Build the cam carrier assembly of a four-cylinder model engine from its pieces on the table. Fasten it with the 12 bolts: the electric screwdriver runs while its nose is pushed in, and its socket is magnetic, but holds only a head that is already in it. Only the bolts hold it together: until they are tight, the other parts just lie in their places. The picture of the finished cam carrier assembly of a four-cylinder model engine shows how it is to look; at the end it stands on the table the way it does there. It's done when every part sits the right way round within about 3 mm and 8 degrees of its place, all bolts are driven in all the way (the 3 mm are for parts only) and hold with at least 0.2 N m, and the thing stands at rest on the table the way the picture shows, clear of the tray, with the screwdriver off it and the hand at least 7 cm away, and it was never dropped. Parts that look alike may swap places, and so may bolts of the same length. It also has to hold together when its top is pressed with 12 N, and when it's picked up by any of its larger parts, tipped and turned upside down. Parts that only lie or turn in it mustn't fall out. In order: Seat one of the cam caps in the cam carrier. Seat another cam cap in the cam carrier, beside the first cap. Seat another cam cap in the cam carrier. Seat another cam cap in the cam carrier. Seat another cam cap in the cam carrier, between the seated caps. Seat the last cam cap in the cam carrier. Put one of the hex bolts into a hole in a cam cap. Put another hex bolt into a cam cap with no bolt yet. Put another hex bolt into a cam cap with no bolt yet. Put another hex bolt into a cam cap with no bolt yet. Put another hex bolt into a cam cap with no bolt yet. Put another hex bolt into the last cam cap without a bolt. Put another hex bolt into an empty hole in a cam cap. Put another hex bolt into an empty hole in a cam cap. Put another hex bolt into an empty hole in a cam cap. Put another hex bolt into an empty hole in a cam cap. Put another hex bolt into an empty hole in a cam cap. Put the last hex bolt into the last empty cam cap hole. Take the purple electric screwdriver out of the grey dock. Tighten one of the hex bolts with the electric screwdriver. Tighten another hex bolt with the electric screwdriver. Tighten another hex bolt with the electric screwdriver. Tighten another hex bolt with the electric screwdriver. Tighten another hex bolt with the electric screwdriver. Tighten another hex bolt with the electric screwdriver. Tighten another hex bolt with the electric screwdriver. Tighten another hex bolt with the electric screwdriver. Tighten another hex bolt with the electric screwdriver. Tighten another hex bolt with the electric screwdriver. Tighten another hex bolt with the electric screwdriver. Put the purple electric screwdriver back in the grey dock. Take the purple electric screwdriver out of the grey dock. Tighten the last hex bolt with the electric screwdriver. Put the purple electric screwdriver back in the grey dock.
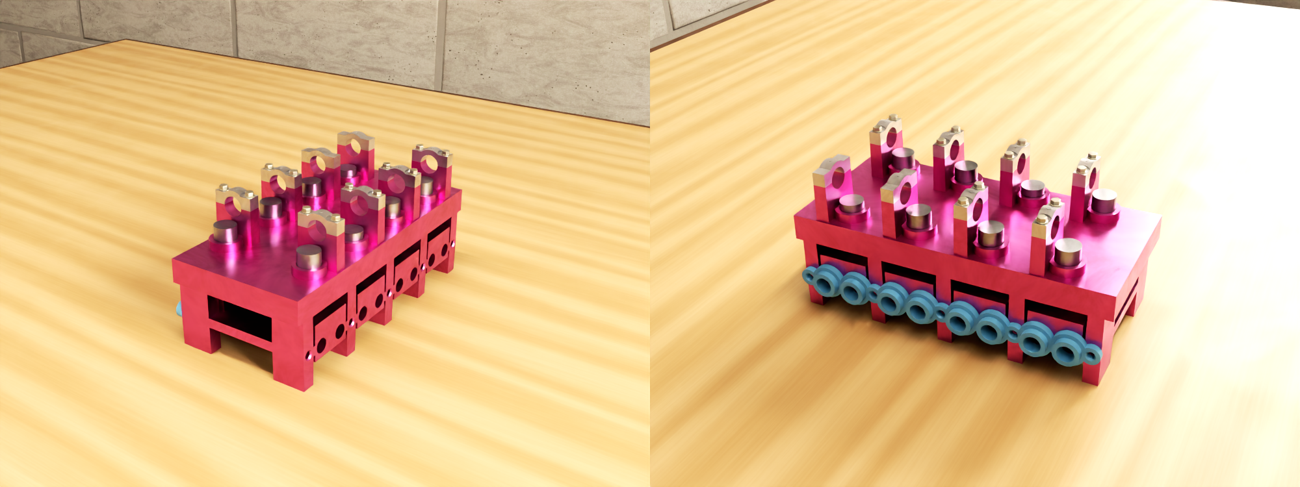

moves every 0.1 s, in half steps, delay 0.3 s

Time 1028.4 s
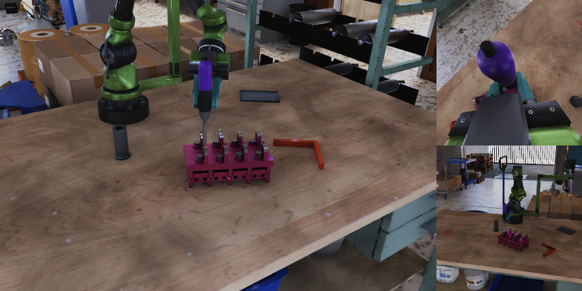C529 R493601480491569428401501513033e444528566

hold
hold
hold
hold
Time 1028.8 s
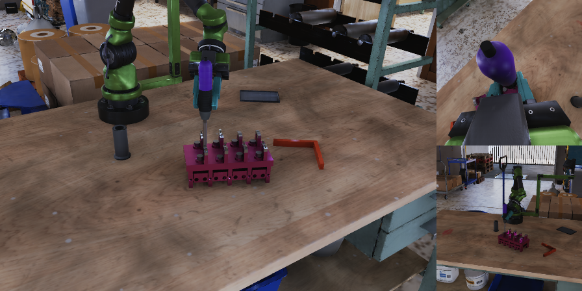C529 R493601480491569428401500513033e444528566

R499514502
R499508502
R499502502
R499498502
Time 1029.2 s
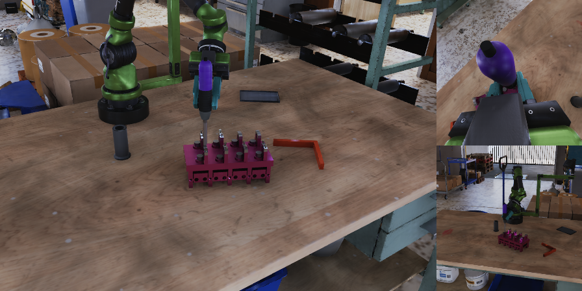C529 R493601480491569428401500513033e444528566

R500498500
R500498500
R500498500
hold
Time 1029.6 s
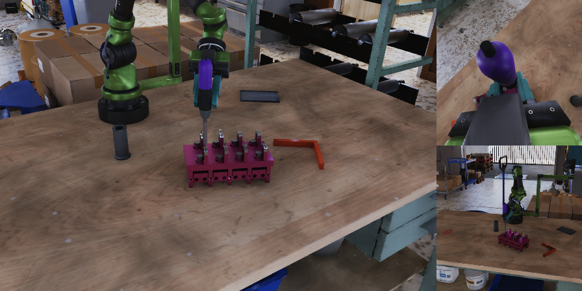C529 R493601480491570429401501513033e444528566

hold
hold
hold
hold
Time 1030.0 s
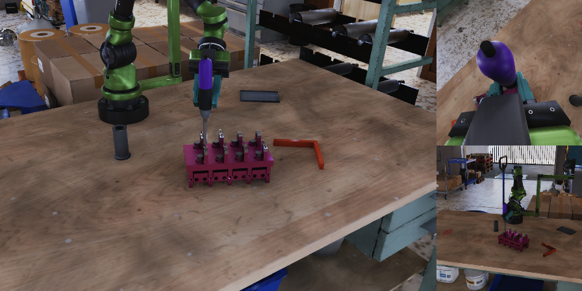C529 R493601480491570430401500513033e444528566

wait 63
R500500500
hold
hold
hold
R498500499
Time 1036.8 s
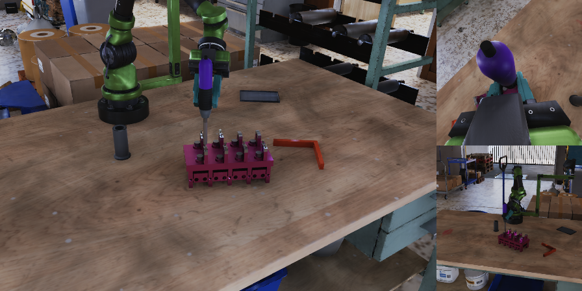C529 R493600480491570429401500513033e444528566

hold
hold
R500500500
hold
hold
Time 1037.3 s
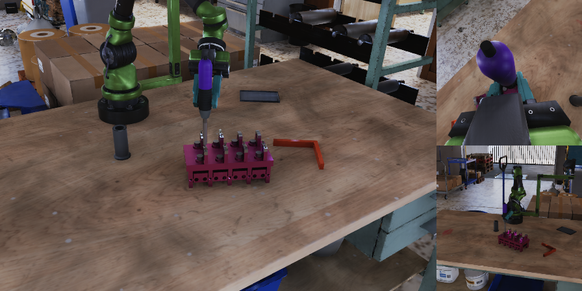C529 R493601480491570430401500513033e444528566

hold
hold
hold
hold
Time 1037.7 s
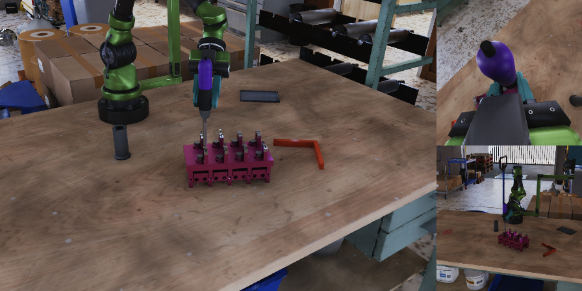C529 R493601480491570429401500513033e444528566

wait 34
R499502502
R499504502
R499506502
R500508500
hold
R500506500
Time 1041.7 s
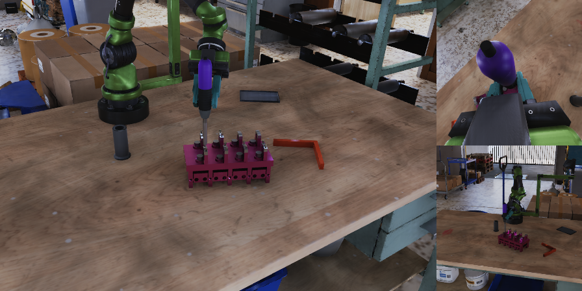C529 R493601480491570429401501513033e444528566

R500508500
hold
hold
hold
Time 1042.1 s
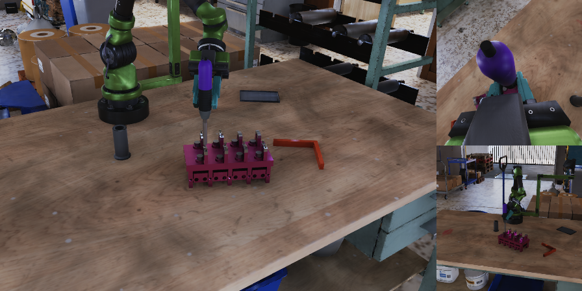C529 R493601480491570429401500513033e444528566

hold
hold
hold
R500508500
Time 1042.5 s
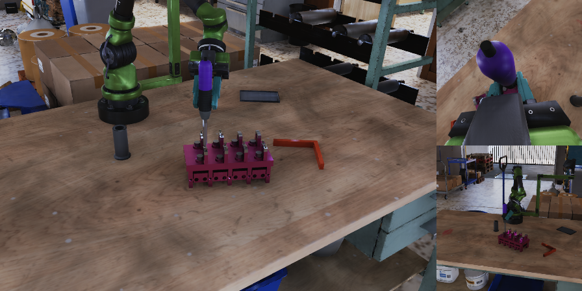C529 R493601480491570429401500513033e444528566

hold
hold
hold
hold
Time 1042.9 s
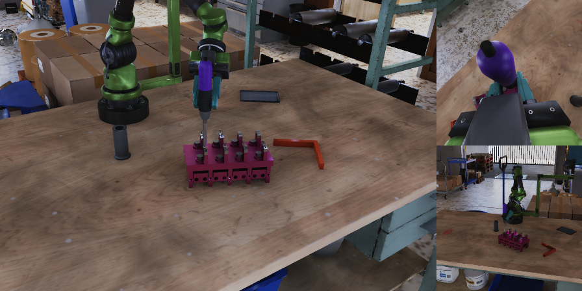C529 R493602480491570429401500513033e444528566

hold
hold
hold
R500508500
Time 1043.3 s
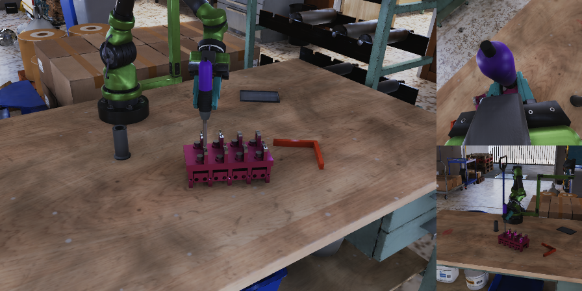C529 R493602480491570429401500513033e444528566

hold
hold
hold
hold
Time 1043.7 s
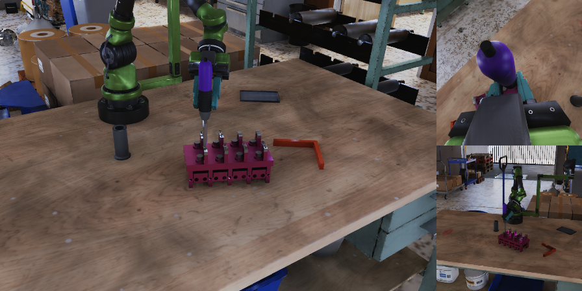C529 R493602480491570429401500513033e444528566

hold
hold
hold
R500508500
